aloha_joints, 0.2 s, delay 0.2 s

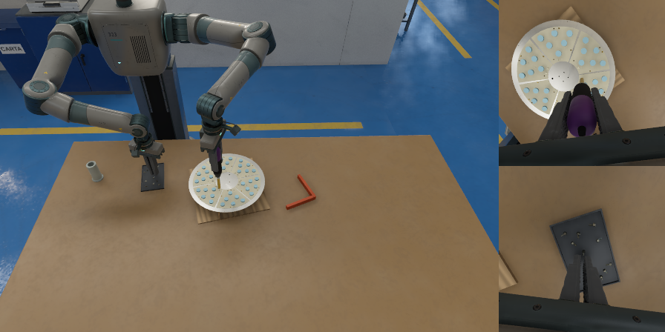R joints 87 3 -110 92 86 -70 -71, 532 91 31, 0 1 -100, -31 -95 0, 6. L joints 111 48 -120 88 105 -77 -73, 660 375 207, 0 0 -100, 95 -31 0, 35. Torso joints 686. Base. Camera 1496 468 1109, -67 2 -74, 3 100 0
[1.937, 0.829, -2.089, 1.536, 1.825, -1.344, -1.275, 0.27, 1.518, 0.048, -1.914, 1.608, 1.500, -1.221, -1.243, 0.05, 0.686, 0.000, 0.000, 0.000]

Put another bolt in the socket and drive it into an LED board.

[1.930, 0.829, -2.088, 1.535, 1.820, -1.339, -1.274, 0.00, 1.510, 0.046, -1.918, 1.602, 1.494, -1.219, -1.242, 0.06, 0.686, 0.000, 0.000, 0.000]
